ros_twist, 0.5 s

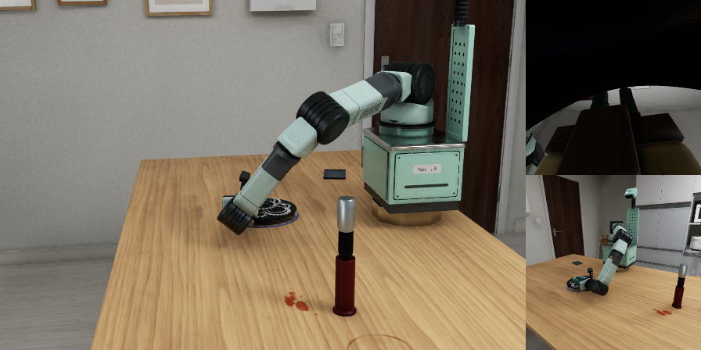R 467 -47 63, -17 -98 -11, 98 -17 0, 24. Camera 613 1656 594, -11 -96 -26, -99 12 -2

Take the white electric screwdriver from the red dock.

twist: {linear: {x: -0.012, y: 0.049, z: 0.102}, angular: {x: 0.14, y: -0.03, z: 0.00}}
gripper: {position: 0.058}
